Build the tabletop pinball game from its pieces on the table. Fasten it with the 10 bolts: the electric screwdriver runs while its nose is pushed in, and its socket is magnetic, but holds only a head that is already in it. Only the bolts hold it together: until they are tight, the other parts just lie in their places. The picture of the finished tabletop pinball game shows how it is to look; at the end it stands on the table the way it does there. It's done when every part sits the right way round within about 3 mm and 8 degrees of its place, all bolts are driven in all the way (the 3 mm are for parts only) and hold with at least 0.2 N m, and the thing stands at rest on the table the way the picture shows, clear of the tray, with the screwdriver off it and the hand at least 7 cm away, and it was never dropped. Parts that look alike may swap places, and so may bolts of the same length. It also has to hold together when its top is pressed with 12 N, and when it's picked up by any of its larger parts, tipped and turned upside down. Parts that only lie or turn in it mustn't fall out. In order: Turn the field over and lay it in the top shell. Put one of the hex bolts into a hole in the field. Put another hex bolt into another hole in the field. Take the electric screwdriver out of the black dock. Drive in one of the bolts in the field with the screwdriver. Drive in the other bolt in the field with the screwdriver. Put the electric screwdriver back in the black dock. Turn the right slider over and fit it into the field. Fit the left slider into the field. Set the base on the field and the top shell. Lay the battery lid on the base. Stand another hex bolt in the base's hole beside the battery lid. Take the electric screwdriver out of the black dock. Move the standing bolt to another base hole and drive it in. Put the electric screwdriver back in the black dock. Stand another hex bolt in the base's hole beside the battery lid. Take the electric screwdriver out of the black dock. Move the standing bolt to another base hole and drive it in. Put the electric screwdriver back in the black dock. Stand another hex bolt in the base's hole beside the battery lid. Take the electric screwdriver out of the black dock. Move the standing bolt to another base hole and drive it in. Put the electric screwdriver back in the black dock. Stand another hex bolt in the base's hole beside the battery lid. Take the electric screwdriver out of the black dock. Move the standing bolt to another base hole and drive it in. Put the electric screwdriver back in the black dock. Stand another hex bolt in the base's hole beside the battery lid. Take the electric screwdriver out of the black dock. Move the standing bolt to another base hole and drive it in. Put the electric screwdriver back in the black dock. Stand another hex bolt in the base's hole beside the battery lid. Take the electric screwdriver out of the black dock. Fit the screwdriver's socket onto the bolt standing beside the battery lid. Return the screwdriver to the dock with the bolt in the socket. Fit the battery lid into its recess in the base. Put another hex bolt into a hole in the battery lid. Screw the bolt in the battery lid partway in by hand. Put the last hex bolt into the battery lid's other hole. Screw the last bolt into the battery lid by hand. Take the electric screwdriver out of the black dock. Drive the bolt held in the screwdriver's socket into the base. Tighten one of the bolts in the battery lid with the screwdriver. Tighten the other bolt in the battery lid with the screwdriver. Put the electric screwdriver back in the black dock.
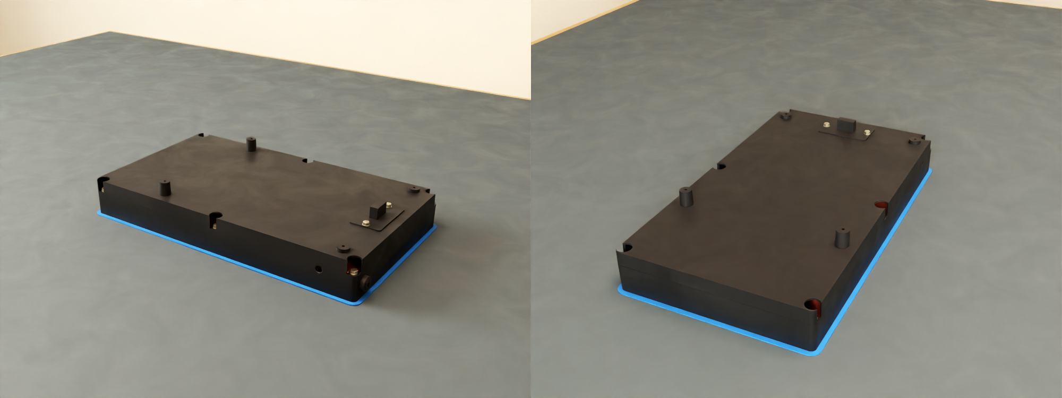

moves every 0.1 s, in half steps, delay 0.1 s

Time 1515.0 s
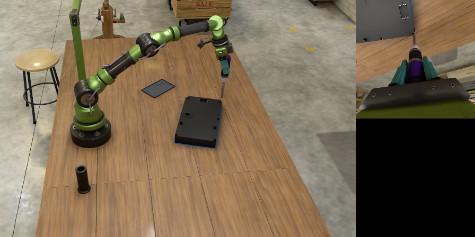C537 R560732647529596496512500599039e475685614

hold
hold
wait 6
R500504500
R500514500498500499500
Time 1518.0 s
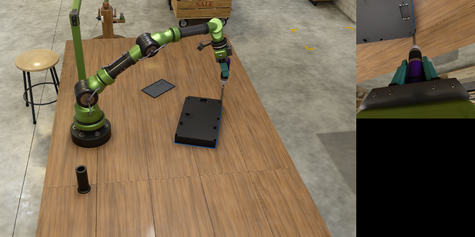C537 R560735647529595495512501599039e475684612

hold
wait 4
R498500499
R498502499
R497502501
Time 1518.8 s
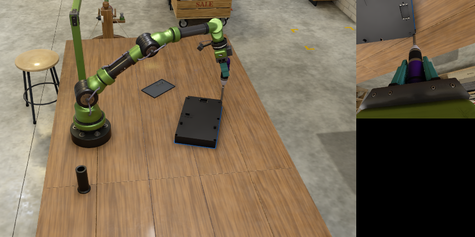C537 R560735647529595495512501599039e475684612

R499502502
R502500501
R501500503
R499498504
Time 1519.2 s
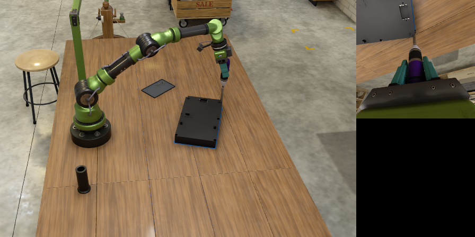C537 R560736647529595495512501599039e475684612

R497498501
R496498499
R497498497
R499496496
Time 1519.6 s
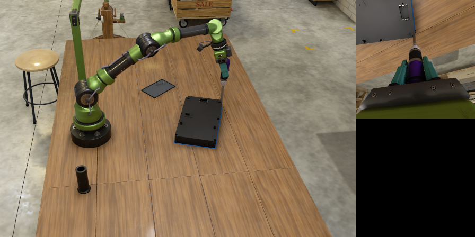C537 R560736647530595495512501599039e475683612

R502498494499500502500
R505498497
R504498501
R503498505
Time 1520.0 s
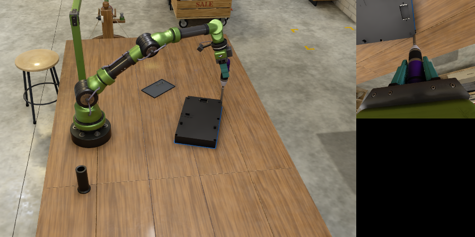C537 R560736647529596496512501599039e475684612

R498498506
R494498504
R494498500
R492498498
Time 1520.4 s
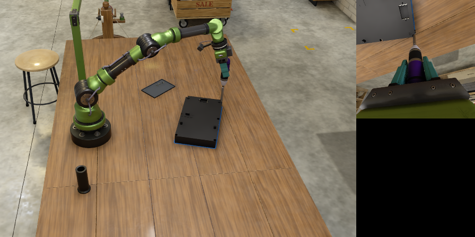C537 R560736647529595495512502599039e475684613

R496498494
R500498494
R504500495
R507500498
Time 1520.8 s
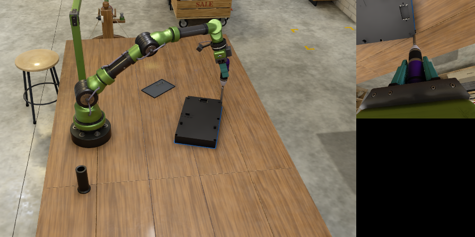C537 R560735647530595496512501599039e475683611

R504500501
R499500504
R496500505
R495500503
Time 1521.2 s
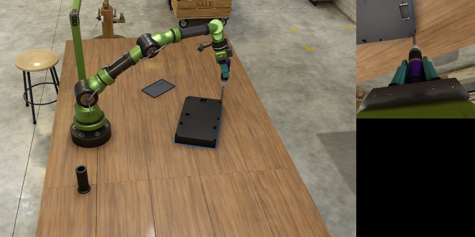C537 R561736647529596495512501599039e475685612

R494500498
R495500496
R497498497
R501498496
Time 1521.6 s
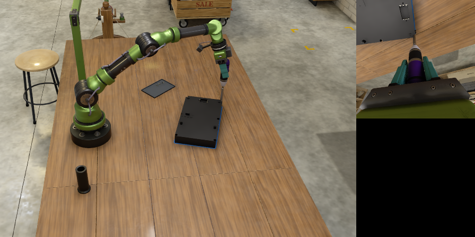C537 R560736647530595495512501599039e475683611

hold
R503498499
R501498503
hold
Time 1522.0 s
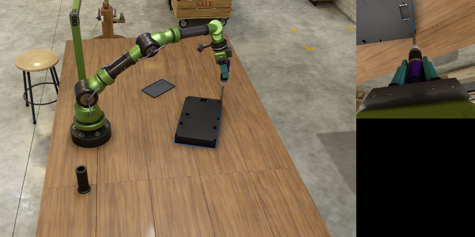C537 R560736647529596496512501599039e475684612

R497500501
R498502499
hold
hold
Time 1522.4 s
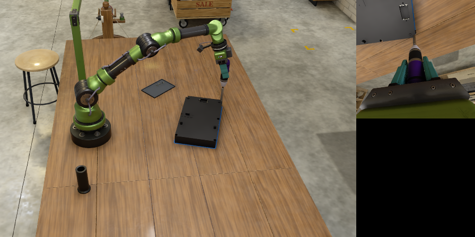C537 R560737647529596495512501599039e475684612

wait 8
R500500500
R500504500
R498506499
R498506499
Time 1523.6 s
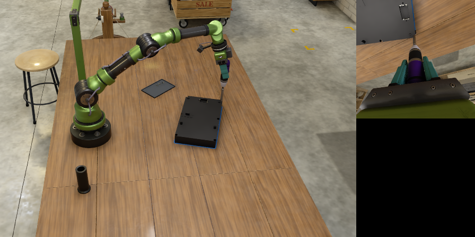C537 R560737647529596495512501599039e475684612

R500508500
R500510500
R498512499
R498512499
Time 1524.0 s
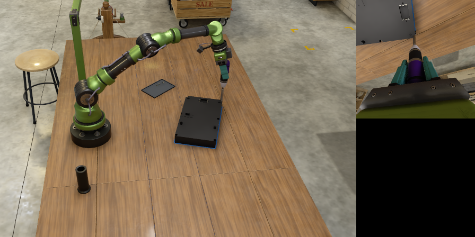C537 R560738647529596495512501599039e475684612

hold
R500512500
hold
hold
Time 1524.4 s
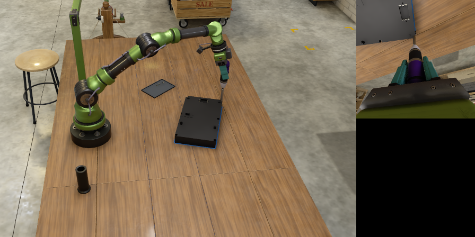C537 R560738647530595495512501599039e475683611

R500512500
hold
R498512499
hold
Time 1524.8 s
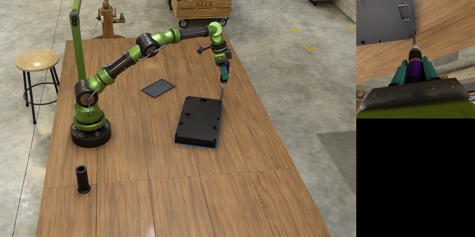C537 R560739647529595495512501599039e475684611

hold
R500512500
hold
hold
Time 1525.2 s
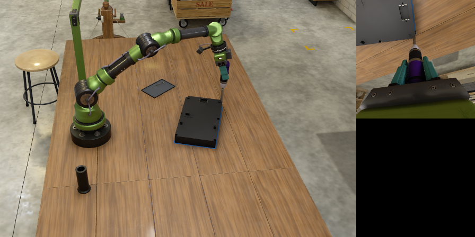C537 R560739647530595495512501599039e475683611

hold
hold
hold
hold
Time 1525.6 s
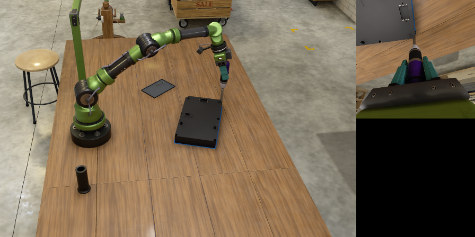C537 R560739647530595495512501599039e475684612

hold
hold
hold
hold
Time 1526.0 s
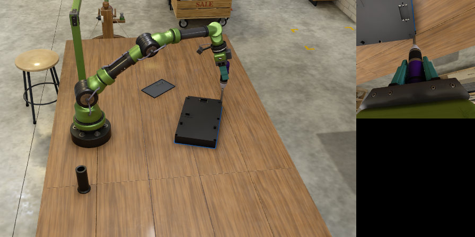C537 R560739647530595495512501599039e475684612

hold
hold
hold
hold
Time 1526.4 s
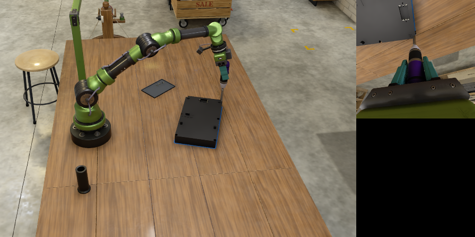C537 R560739647530595495512501599039e475684611

hold
hold
R498510499
hold
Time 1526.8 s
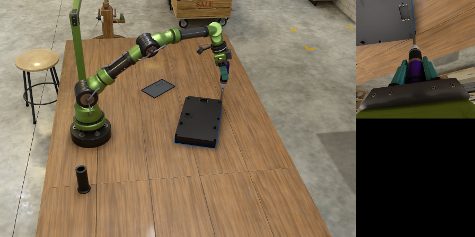C537 R560739647530595495512501599039e475684612

hold
hold
hold
hold
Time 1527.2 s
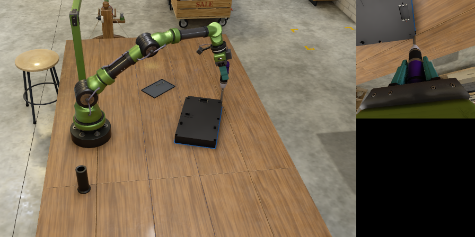C537 R560739647530595495512501599039e475683611

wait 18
R500506500
R499502502
R499500502
R497500501
R497500501
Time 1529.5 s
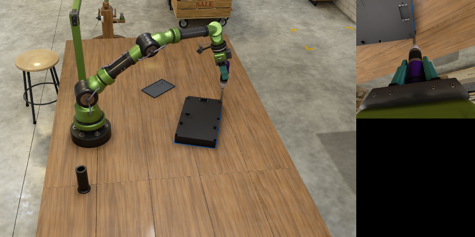C537 R560738647530595495512502599039e475684612

R498500499
R498498499
R501498498
hold
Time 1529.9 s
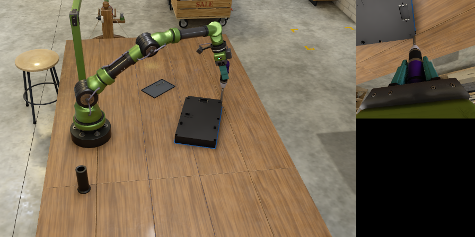C537 R560738647530595495512501599039e475683612

R500496500
R499496502
R497494501
R496494499
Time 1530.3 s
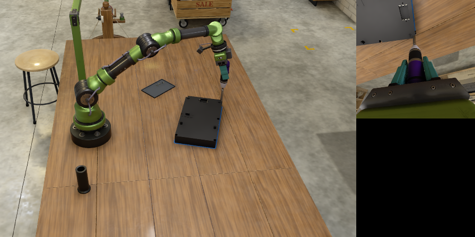C537 R560738647529595495512502599039e475684612

hold
R499494497
R500494500
hold
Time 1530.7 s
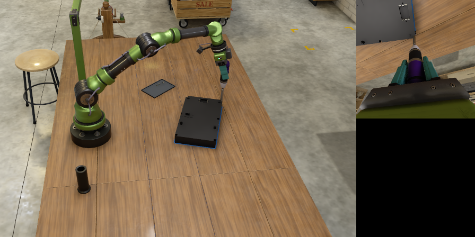C537 R560738647530595495512501599039e475683611

R499494504
R497498503
R496498501
R497498497
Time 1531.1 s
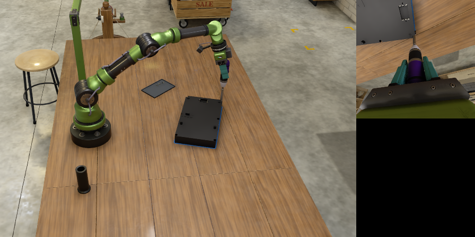C537 R560738647530595495512502599039e475684612

R499498496
R501498498
R502498501
R499496502
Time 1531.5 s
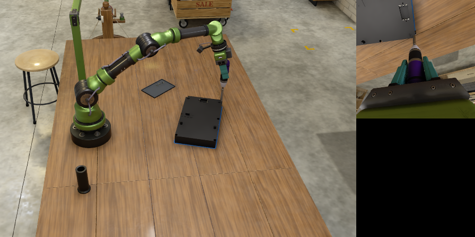C537 R560737647529596495512501599039e475683612

R499494502
R498492499
hold
hold
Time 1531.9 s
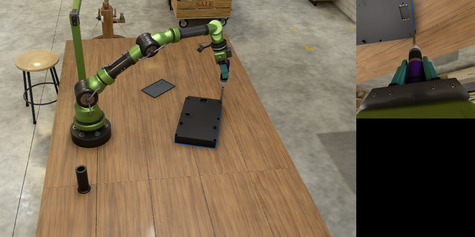C537 R560737647529595495512501599039e475684612

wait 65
R500496500
R498484499
R497470495
R492462474500508500500
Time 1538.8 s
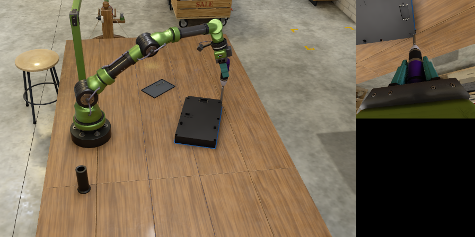C537 R560735647529596495512501599039e475684612

R484462451500516500500
R475466427500522500500
R468468410499526502500
R466472403499528502500
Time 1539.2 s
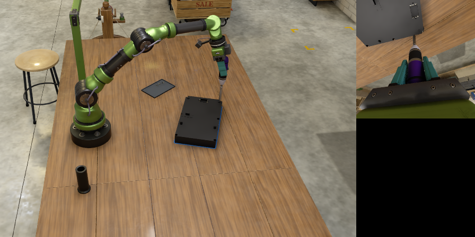C537 R556727634528596492525501597039e470676607

R465476400500528500500
R461478401500530500500
R456478402499532502500
R451480406499532502500
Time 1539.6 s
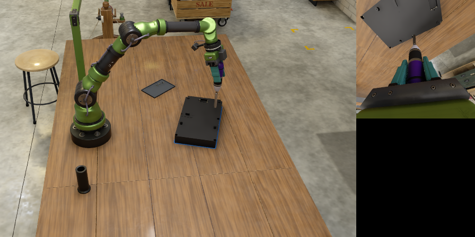C537 R548722612526596486546501589039e460665598

R446482409500532500500
R441484409498534499500
R436486412499534502500
R433486415499536502500
